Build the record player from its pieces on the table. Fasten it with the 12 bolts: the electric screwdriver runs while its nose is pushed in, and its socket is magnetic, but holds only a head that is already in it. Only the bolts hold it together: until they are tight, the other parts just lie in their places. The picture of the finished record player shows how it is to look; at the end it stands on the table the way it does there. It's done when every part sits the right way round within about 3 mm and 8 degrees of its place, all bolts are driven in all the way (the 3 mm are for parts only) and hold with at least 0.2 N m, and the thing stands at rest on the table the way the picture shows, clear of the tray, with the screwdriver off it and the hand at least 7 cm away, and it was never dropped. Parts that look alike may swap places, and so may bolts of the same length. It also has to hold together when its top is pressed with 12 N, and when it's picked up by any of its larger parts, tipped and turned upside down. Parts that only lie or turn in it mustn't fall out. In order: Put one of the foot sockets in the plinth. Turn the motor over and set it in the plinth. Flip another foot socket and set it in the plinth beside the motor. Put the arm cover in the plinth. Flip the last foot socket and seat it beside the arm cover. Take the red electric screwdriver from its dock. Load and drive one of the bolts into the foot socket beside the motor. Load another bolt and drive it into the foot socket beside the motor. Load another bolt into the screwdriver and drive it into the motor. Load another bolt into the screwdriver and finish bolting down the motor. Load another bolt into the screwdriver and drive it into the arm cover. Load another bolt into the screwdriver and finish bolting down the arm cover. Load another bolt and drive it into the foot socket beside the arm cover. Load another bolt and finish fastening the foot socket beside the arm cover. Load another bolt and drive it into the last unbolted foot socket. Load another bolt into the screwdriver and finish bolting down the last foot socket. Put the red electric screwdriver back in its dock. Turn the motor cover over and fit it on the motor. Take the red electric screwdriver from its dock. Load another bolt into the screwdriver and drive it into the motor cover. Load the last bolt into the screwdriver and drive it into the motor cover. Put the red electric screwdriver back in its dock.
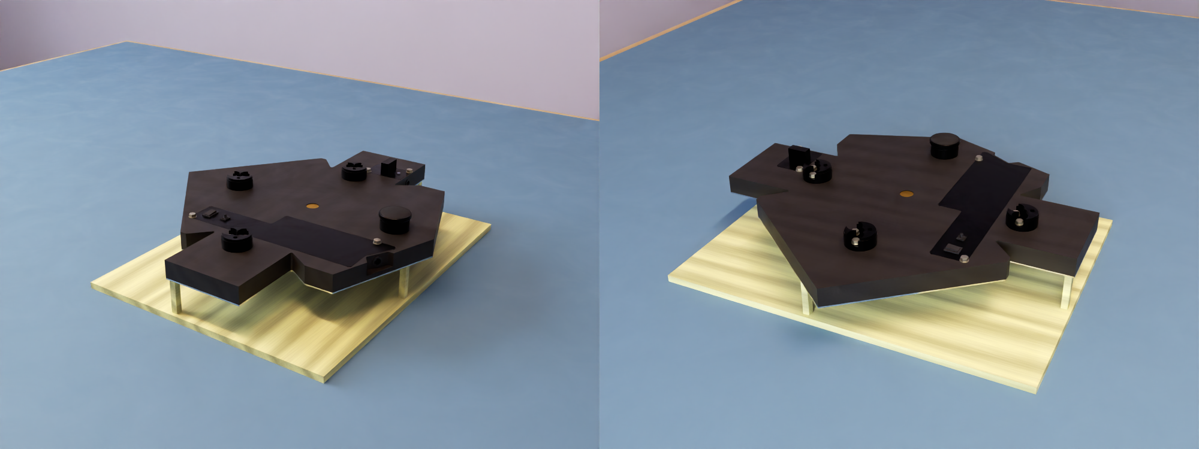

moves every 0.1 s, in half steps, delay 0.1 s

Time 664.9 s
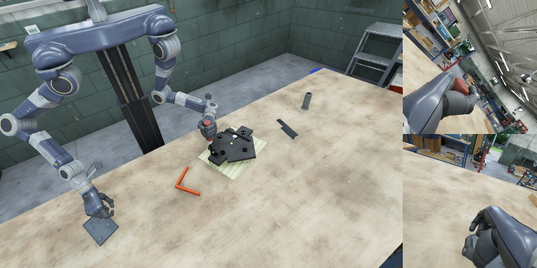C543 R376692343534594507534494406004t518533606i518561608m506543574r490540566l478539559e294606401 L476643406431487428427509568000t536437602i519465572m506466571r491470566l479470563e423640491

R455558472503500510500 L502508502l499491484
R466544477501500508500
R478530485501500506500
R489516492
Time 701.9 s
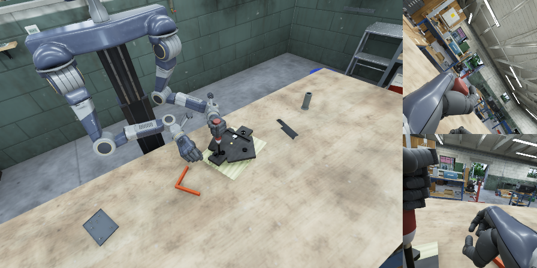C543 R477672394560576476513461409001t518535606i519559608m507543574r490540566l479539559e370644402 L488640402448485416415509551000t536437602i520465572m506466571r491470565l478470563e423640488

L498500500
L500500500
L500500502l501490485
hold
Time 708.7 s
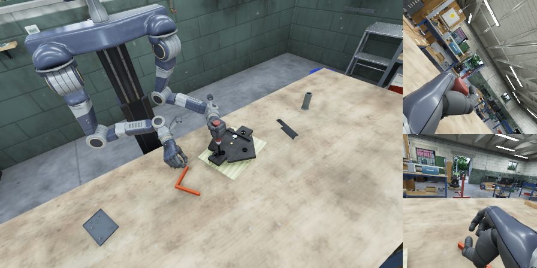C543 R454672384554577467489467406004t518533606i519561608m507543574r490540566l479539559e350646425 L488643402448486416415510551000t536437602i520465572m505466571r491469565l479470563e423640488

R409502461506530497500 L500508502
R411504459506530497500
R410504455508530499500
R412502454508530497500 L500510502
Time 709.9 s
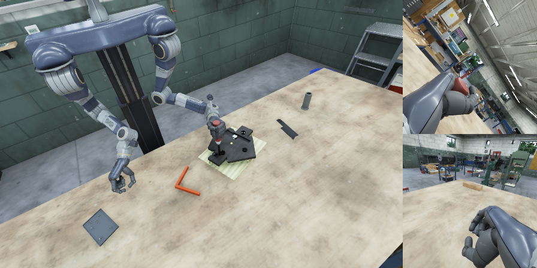C543 R393672356529582451431482430004t518533606i519561608m507543574r490540566l479539559e343635457 L488643402448486416415510552000t536437602i520465572m505466571r491469566l478470563e423641488

R419502461508532497500
R425506460508534497500 Ll500491485
R434518465510540499500
R443530468512546498500
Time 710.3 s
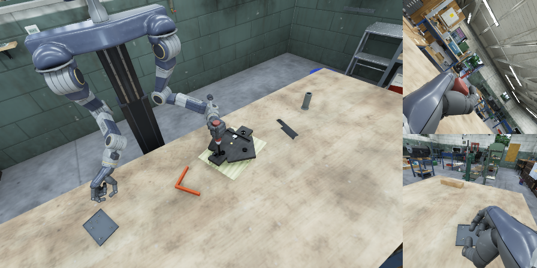C543 R376674347518585450414488450004t518533606i519561608m507543574r490540566l479539559e350638454 L488643403447486416415510552000t536437602i520465572m505466571r491469566l478470563e423641488

R449542471514554496500
R454548474516558496500
R458550476516560498500
R460554474516560496500
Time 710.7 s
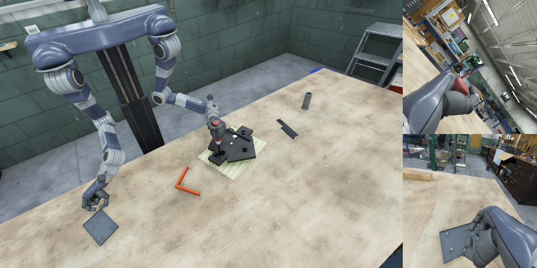C543 R365685342500590455401494489004t518533606i519561608m507543574r490540566l479539559e356645436 L488643402448486416415510552000t536437602i520465572m506466571r491469566l478470563e423641488

R458556474516560496500 Ll501490484
R456556476516560496500
R459550482514554496500 Lm500488487
R465540485512544496500
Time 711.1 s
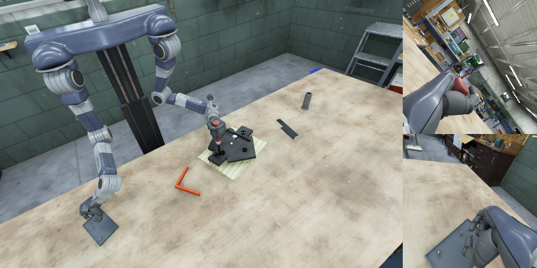C543 R354697337486594469406496533004t518533606i519561608m507543574r490540566l479539559e357647414 L488643402448486416415510551000t536437602i520465572m506466571r491469565l479470563e423641488

R476528489510532497500 Lr498488487
R487518494508522499500
R495508497504512499500
hold
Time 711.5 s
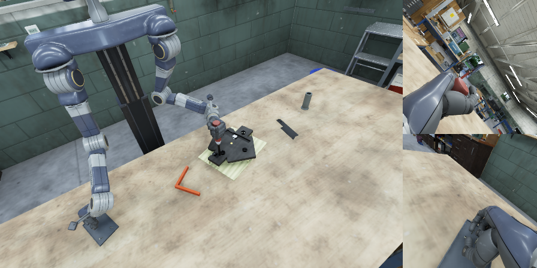C543 R351702335482596477413495550004t518533606i519561608m507543574r490540566l479539559e357645405 L488643402448487416415510551000t536437602i520465572m506466571r491470565l479470563e423641488

Ll500491485
hold
hold
hold
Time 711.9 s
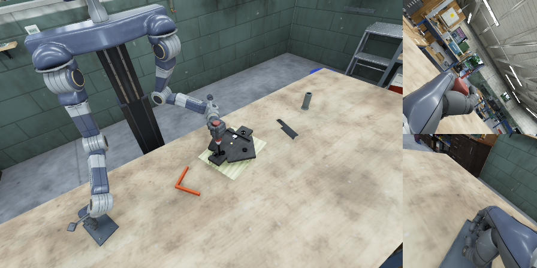C543 R351702335482596477413495550004t518533606i519561608m507543574r490540566l479539559e357645405 L488643402448486416415510551000t536437602i520465572m506466571r491470565l479470563e423641488

hold
R500500502
hold
hold
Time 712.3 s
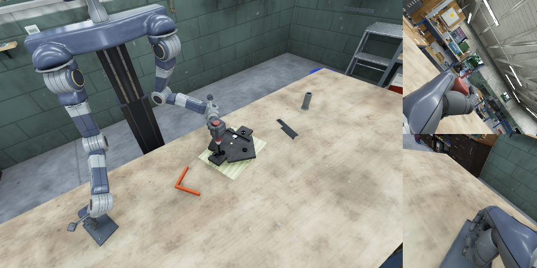C543 R351702335482596477413496549004t518533606i519561608m507543574r490540566l479539559e357645405 L488643402448486416415510551000t536437602i520465572m506466571r491470565l479470563e423641488

Ll500491485
Lr499487488
hold
hold
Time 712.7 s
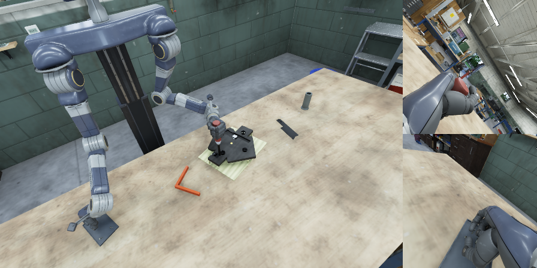C543 R351702335482596477413495549004t518533606i519561608m507543574r490540566l479539559e357645405 L488643402448486416415510552000t536437602i520465572m506466571r491470565l478470563e423641488

hold
hold
hold
hold
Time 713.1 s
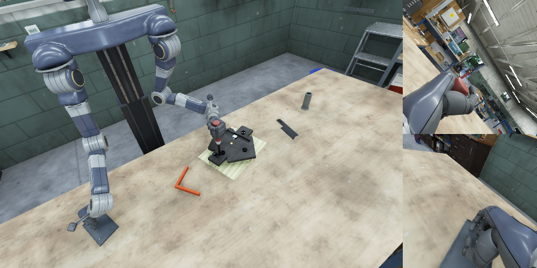C543 R351702335482596477413495549004t518533606i519561608m507543574r490540566l479539559e357645405 L488643402448486416415510552000t536437602i520465572m506466571r491469565l478470563e423641488

R502500502
R504506499
R506514499
R508520499
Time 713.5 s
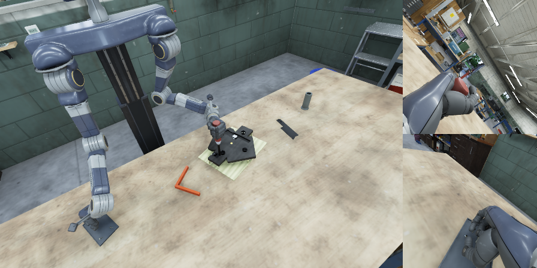C543 R351704335482596477413495549004t518533606i519561608m507543574r490540566l479539559e357645404 L488643402448486416415510552000t536437602i520465572m506466571r491469565l478470563e423641488

R508522499
R504516499
R502510500 Li501491484
hold
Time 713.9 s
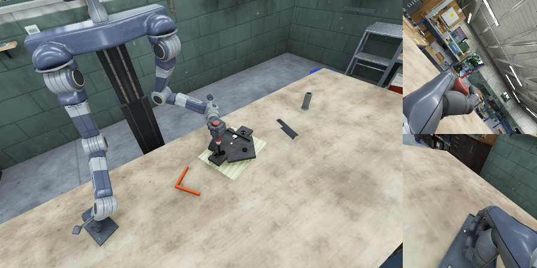C543 R352708334482596477413495550004t518533606i519561608m507543574r490540566l479539559e358645402 L488643402448487416415510552000t536437602i520465572m506466571r491469565l478470563e423641488

Ri499500500
hold
hold
R500500502498500500500t500499501
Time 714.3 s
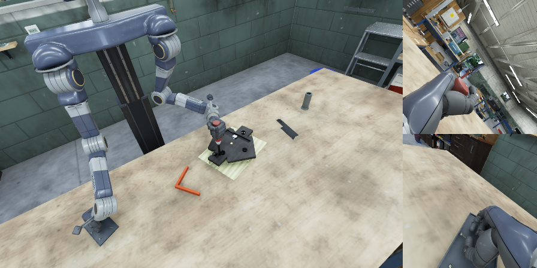C543 R352708334482596477413496549004t518533606i518561608m507543574r490540566l479539559e358645402 L488643402448486416415510552000t536437602i519465572m506466571r491469565l478470563e423641488

hold
Lm499488488
hold
Rt499499501
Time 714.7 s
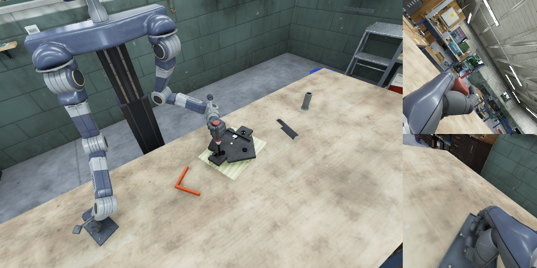C543 R352708334482595476413496550004t518533606i518561608m507543574r490540566l479539559e358645403 L488643402448486416415510552000t536437602i519465572m505466571r491469565l478470563e423641488

hold
Li502491485
hold
R500502500
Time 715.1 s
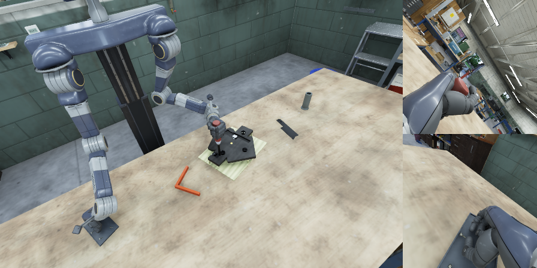C543 R352708334482595476413496550004t518533606i518561608m507543574r490540566l479539559e358645403 L488643402448486416415510552000t536437602i520465572m505466571r491469565l478470563e423641488

hold
R500504502
Rt500498502 Lm500488487
Rt500503501i501495499
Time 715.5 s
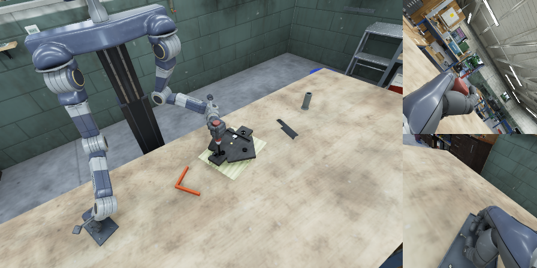C543 R352708334482595476413496550004t517533606i518561608m507543574r490540566l479539559e358645403 L488643402448486416415510552000t536437602i520465572m505466571r491469565l478470563e423641488

Rt500504501i501494500
hold
Ri501495500
R498504502i500495499
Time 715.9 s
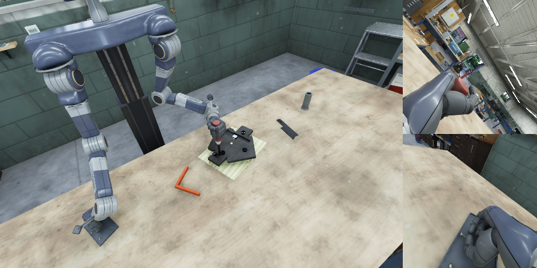C543 R353708334482595476413496549000t518537606i519555608m507543574r490540566l479539559e358645403 L488643402448486416415510552000t536437602i520465572m505466571r491469565l478470563e423641488

Rt499501500
Rt500502501i500498500
R498504502t499503500
Rt500503501
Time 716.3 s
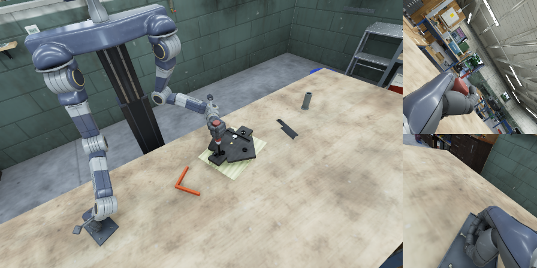C543 R352708334482595476413496549000t518539606i519552608m507543574r490540566l479539559e358645403 L488643402448486416415510552000t536437602i520465572m505466571r491469565l478470563e423641488

Rt499504501
hold
Rt500501499i501497498
R498506502t500503498i501494497m500500497r500501498l500501498 Lr498487488
